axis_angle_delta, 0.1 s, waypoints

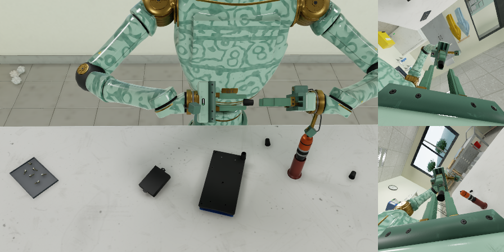R 415 -8 1104, 0 100 -1, 71 0 -71, 19. L 416 57 1104, -1 -100 0, 71 0 71, 34. Base. Camera 1143 -168 1772, -69 2 -72, 1 100 1

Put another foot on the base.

right position: 0.1 -0.1 0.1; gripper: 0.0
left position: 0.0 -1.4 -0.1; rotation: 0.96 0.09 0.27 0.6
base: -0.1 -0.1 0.0
